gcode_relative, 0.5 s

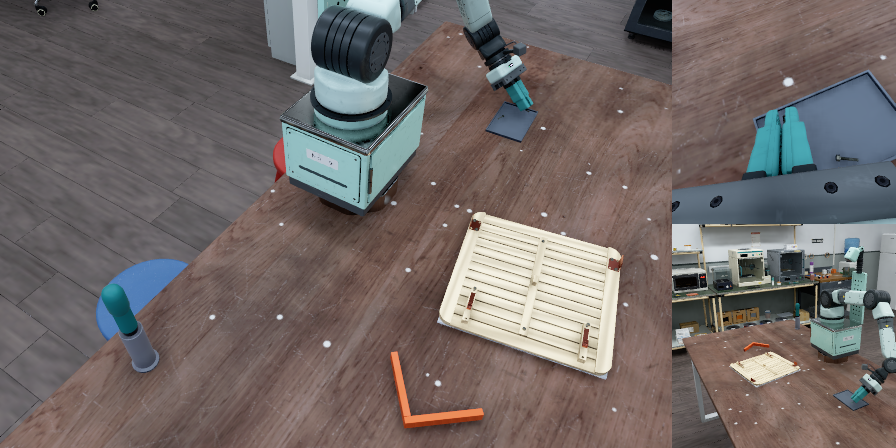R 234 482 37, 75 -15 -64, -21 -98 -1, 6. Camera 485 -836 903, -37 57 -73, 84 54 0

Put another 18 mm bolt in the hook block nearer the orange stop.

G91 G1 X56.2 Y-73.8 Z35.4 A15.8 B0.6 C-13.7 S3.8
